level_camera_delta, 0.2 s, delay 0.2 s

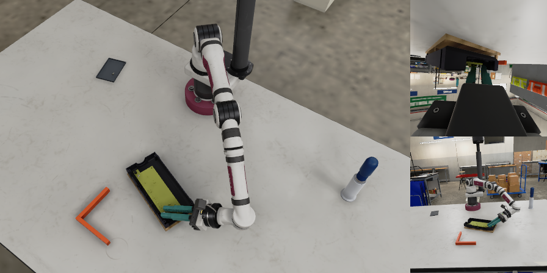R -116 1043 439, -89 39 23, -25 1 -97, 11. Camera 1086, 0 83 56, 100 0 0

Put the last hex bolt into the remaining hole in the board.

R506490499500501499514
